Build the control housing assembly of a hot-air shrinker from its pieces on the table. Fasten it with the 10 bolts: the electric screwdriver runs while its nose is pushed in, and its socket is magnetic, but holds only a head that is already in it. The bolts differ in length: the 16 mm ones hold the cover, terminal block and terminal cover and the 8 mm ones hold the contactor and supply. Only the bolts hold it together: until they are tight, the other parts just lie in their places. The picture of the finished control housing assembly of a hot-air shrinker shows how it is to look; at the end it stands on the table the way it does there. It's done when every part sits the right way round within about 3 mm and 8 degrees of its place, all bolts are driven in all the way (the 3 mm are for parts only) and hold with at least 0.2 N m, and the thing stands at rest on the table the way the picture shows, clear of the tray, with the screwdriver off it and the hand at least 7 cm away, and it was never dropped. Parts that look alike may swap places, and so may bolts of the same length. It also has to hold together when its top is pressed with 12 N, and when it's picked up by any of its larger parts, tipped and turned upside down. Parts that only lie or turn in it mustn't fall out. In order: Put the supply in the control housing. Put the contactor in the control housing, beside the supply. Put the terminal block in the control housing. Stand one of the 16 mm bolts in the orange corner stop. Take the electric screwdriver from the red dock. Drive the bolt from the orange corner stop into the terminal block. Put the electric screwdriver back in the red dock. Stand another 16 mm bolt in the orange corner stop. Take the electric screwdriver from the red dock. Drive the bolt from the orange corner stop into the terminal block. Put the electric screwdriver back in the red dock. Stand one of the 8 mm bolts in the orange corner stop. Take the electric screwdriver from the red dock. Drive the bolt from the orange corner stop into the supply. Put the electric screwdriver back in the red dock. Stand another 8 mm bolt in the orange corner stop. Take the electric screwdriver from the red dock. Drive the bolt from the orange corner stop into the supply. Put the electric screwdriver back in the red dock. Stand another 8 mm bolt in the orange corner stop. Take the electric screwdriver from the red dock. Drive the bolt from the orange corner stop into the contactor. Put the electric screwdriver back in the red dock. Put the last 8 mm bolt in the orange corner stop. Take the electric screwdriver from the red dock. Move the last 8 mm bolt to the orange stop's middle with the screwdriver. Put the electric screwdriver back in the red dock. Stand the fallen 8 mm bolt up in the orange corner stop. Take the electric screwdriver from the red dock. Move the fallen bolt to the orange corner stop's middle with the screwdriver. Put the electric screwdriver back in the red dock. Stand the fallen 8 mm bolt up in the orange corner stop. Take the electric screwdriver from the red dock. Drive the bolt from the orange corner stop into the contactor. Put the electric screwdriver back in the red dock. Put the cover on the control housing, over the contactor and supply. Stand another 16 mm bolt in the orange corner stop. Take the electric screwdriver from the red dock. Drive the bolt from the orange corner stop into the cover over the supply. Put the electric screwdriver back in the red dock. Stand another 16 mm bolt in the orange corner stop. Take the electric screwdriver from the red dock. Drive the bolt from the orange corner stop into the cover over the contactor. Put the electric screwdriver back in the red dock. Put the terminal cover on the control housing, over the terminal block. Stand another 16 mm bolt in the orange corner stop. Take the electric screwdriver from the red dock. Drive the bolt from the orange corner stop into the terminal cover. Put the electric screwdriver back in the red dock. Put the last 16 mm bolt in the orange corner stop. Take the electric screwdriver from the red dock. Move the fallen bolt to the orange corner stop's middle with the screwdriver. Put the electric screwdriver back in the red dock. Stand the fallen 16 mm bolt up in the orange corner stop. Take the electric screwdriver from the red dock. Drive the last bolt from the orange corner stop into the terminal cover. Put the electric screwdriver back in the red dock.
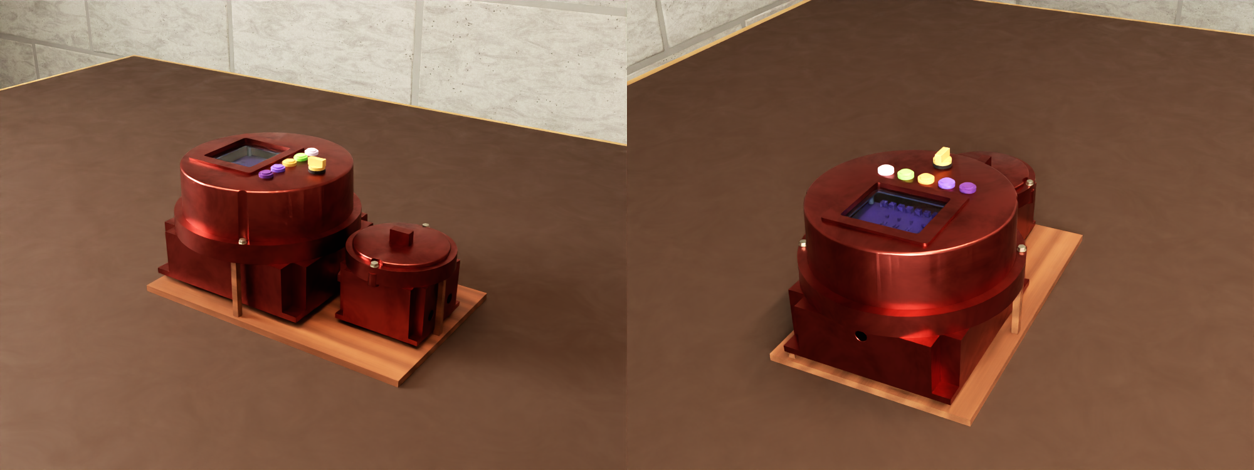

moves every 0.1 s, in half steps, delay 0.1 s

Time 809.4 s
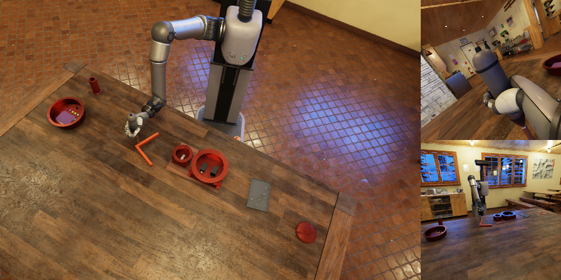C558 R444744399503519402400499496000t513539602i517547604m504547603r490546602e472670471

hold
hold
hold
hold
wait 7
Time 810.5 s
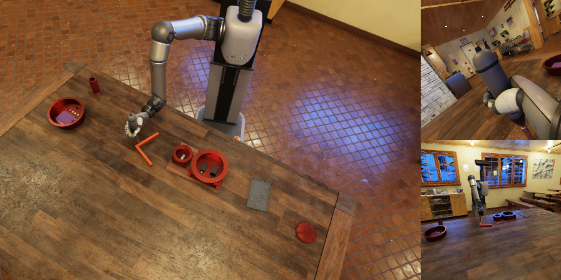C558 R444744399503519402400499496000t513539602i517547604m504547603r490546602e472670471

hold
hold
hold
hold
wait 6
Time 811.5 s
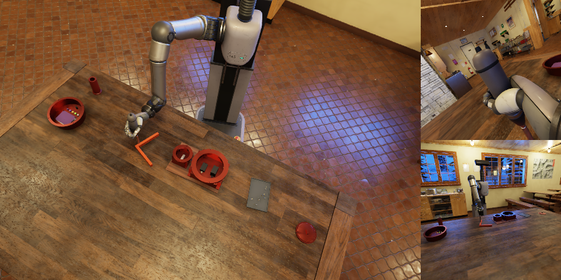C558 R444744399503519402400499496000t513539602i517547604m504547603r490546602e472670471

hold
hold
hold
hold
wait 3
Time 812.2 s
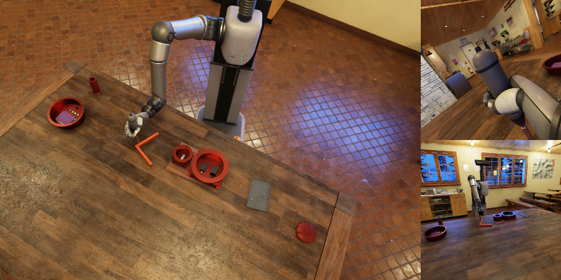C558 R444744399503519402400499496000t513539602i517547604m504547603r490546602e472670471

hold
hold
hold
hold
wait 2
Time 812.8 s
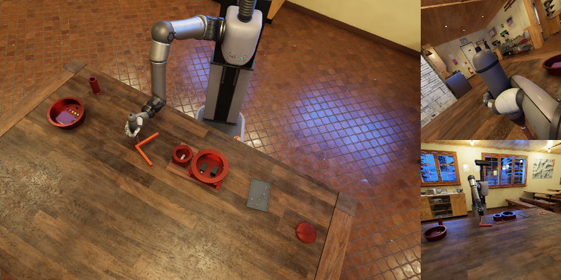C558 R444744399503519402400499496000t513539602i517547604m504547603r490546602e472670471

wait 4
R507492503501498502500
R515484502499496503500
R533472501499492503500
R552460501498486504500
R572450502498480504500
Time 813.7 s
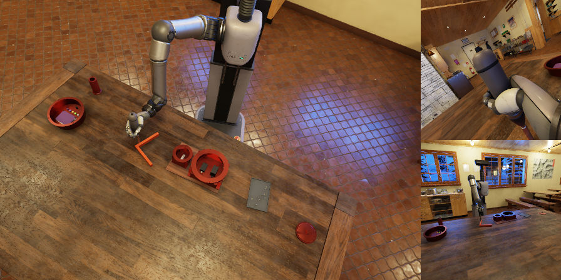C558 R446742399505519402400498494000t513539602i517547604m504547603r490546602e473669472

R588446502496476505500e525456506
R603446502494472506500
R610450500494470506500
R617456498494468506500
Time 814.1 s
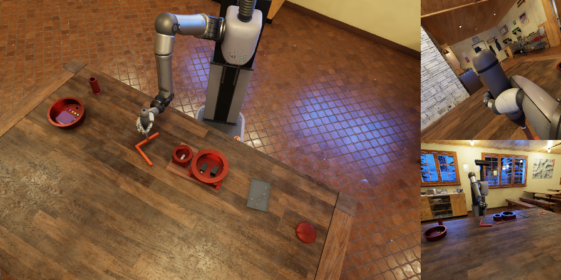C558 R461733399518517403402495481000t513539602i517547604m504547603r490546602e477661473

R619464499494468506500
R623472501494468506500
R626478502493466507500e539490483
R627482504493466507500
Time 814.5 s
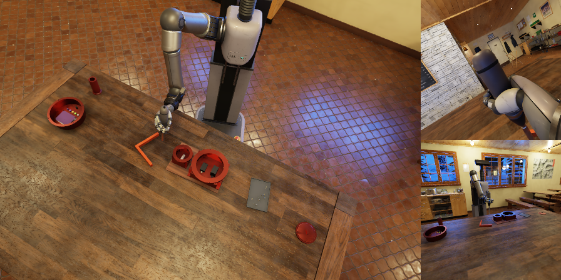C558 R482727398536514408408491463000t513539602i517547604m504547603r490546602e482657472

R628484501493466507500
R627486499494468506500
R624492496494468506500
R624504496494466506500e551514468
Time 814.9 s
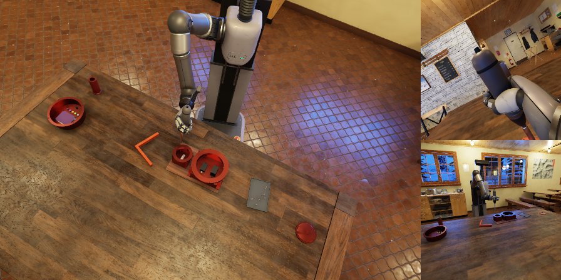C558 R505724398553512416418485445000t513539602i517547604m504547603r490546602e489656468

R623514497493466507500
R615522499493468507500
R603526499494472506500
R580528500496480505500
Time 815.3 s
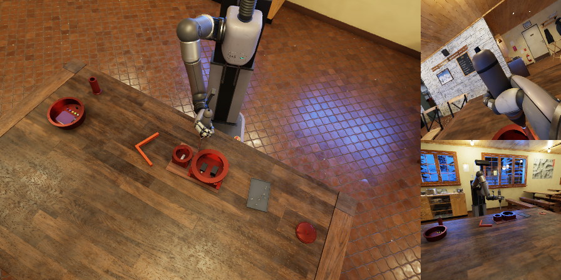C558 R527727397569511428431479431000t513539602i517547604m504547603r490546602e498660462

R551528499498486504500
R525524499
hold
hold
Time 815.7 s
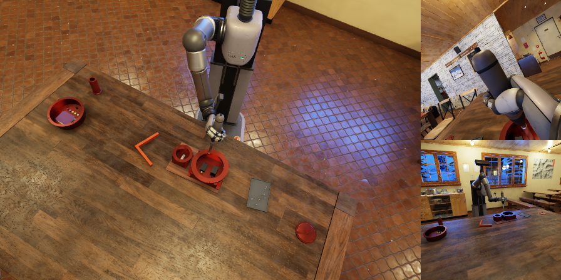C558 R538732396575510435439476425000t513539602i517547604m504547603r490546602e503666457

hold
hold
R501498502
hold
hold
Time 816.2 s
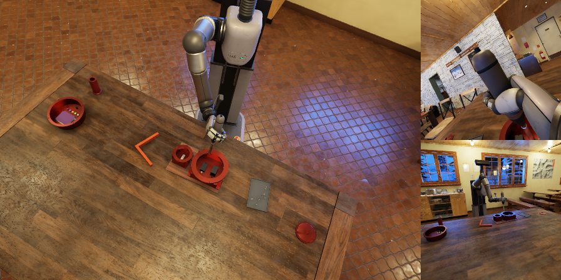C558 R538733396576510435439476425000t513539602i517547604m504547603r490546602e503666457

hold
hold
R502496503
hold
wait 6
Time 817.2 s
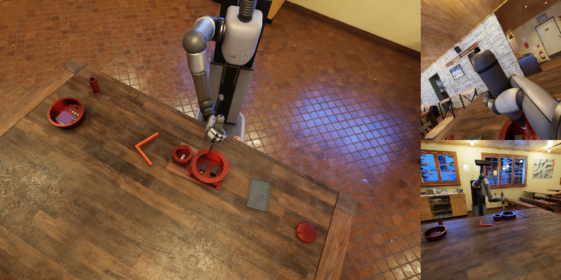C558 R538733396576510435439476425000t513539602i517547604m504547603r490546602e503667457

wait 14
R500502500
R499512498
R497526495
R496540490
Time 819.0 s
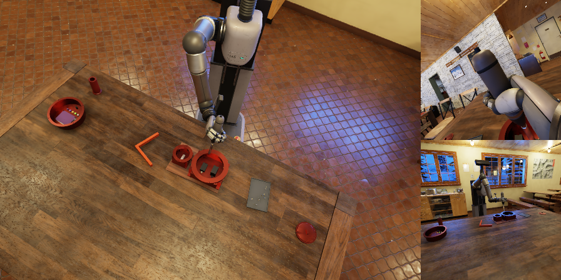C558 R538734396576510435439476425000t513539602i517547604m504547603r490546602e503667456

R494548490500500500500
R494552490
R493548493500500500500
R496540493
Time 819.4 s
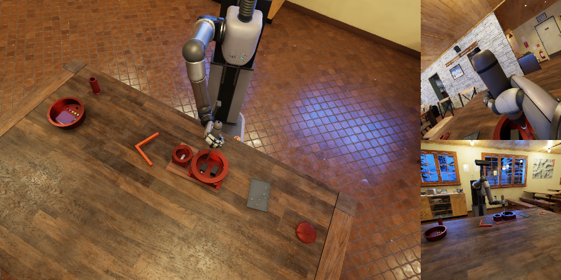C558 R537742394576510435439476425000t513539602i517547604m504547603r490546602e503675453

R498526497500500500500
hold
hold
hold
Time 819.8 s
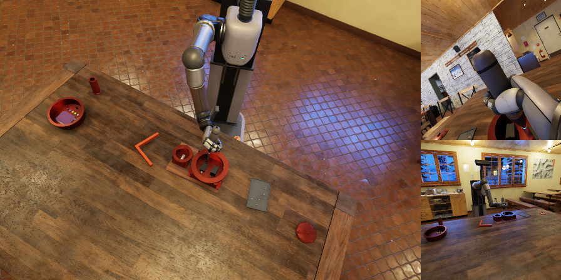C558 R536748392576509436439477425000t513539602i517547604m504547603r490546602e503682452

R501496502
hold
hold
hold
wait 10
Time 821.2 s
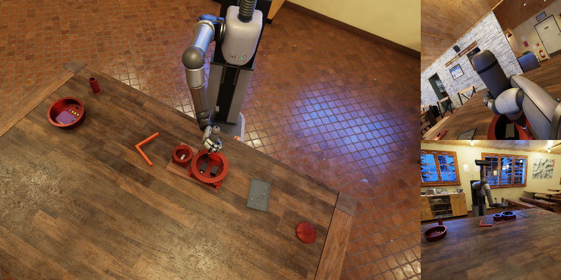C558 R536748392576509436439477425000t513539602i517547604m504547603r490546602e503681452

hold
Ri500495498
Rt503507497
hold
hold
Rt502505498i499494497
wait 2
Ri500494498
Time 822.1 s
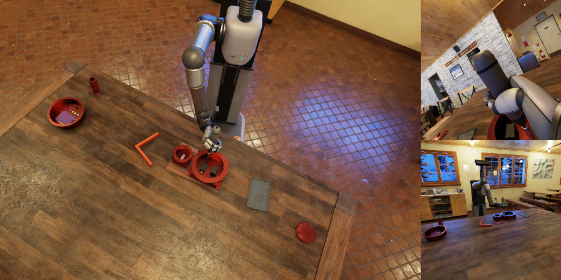C558 R536748392576509436439477425000t513540601i517547604m504547603r490546602e503681452

hold
R501498502
R501500502
R501504502
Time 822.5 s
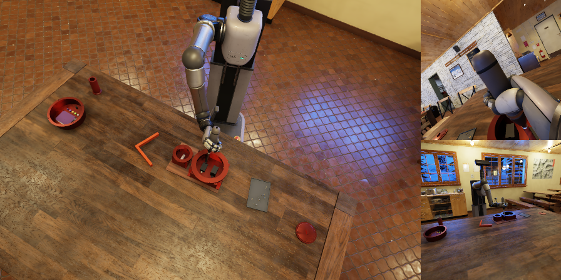C558 R536748392576509436439477425000t513540601i517547604m504547603r490546602e503681452

R503504501
R503504501t503505498
R503502501
R501502502
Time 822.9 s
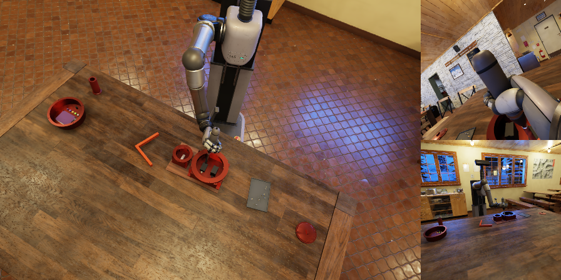C558 R536749392576509436439477425000t513540601i517547604m504547603r490546602e503683452

R501502502
R501496502
R502496503
hold
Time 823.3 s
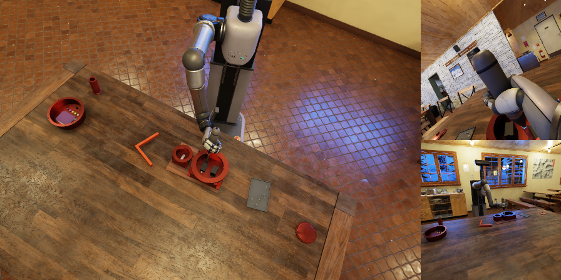C558 R536750392576510435439477425000t513540601i517547604m504547603r490546602e503683452

hold
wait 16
R501494502
hold
R503496501
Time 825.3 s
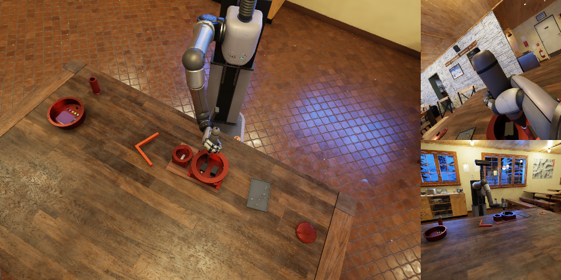C558 R536749392576509436439477425000t513540601i517547604m504547603r490546602e503683452

R504500502
R504502500
R503504501
R503504501
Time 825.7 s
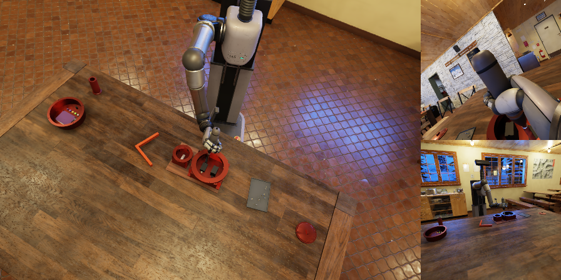C558 R536750392576509435439477425000t513540601i517547604m504547603r490546602e503683452

R501504502
R501502502
hold
R502496503
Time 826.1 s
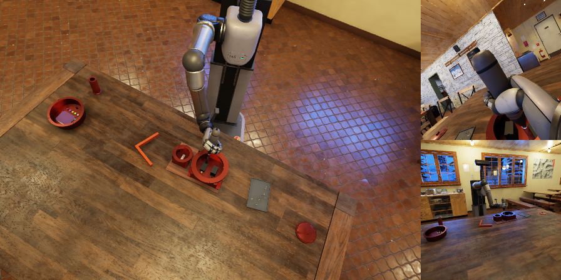C558 R536751392576509436439477425000t513540601i517547604m504547603r490546602e503684451

hold
hold
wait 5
R500498500502500499500
R496498498505500497500
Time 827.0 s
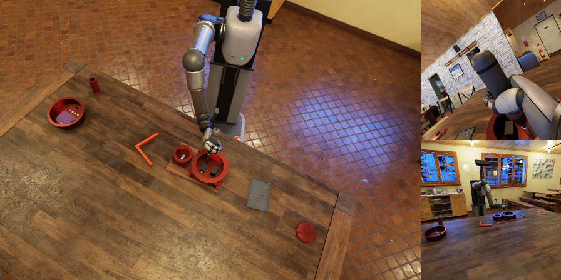C558 R536751392576509436439477425000t513540601i517547604m504547603r490546602e503684451

R494498494507500496500
R492498491511500495500
R492498486514500496500
R492496484516500495500
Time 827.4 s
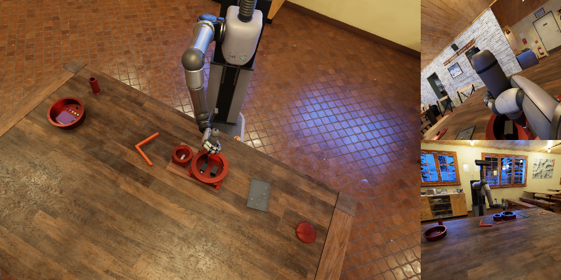C558 R535750391576509436438481424000t513540601i517547604m504547603r490546602e502683452

R494496483515500493500
R494498483513500494500
R493498481513500494500
R494500483514500496500
